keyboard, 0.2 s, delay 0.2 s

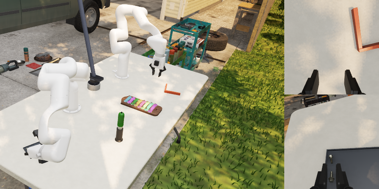R -445 969 1007, -66 50 56, 70 14 70, 15. L 225 860 1884, 0 100 0, 91 0 -42, 45. Camera 1010, 6 49 87, 99 -12 0

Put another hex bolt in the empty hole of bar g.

R> f4
